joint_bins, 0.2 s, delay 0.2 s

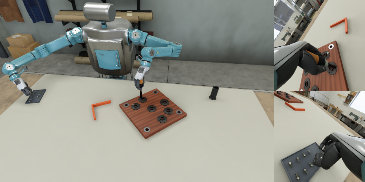R joints 73 58 -48 52 111 -78 -51, 583 -444 800, -15 27 -95, 78 62 6, 8, tips 17 30 106, 18 64 108, 6 43 74. L joints 54 76 -29 126 69 -72 22, 503 330 886, 3 7 -100, -94 34 -1, 20, tips 13 -22 124, 24 -58 126, 7 -57 125. Torso joints 166. Base. Camera 1351 481 1550, -76 -16 -63, -18 98 -3

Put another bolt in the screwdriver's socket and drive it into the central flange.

128 128 128 128 128 128 128 22 128 128 128 128 128 128 128 128 128 128 128 128 128 128 128 128 12 128 128 128 128 128 128 128 128 128 128 128 128 128
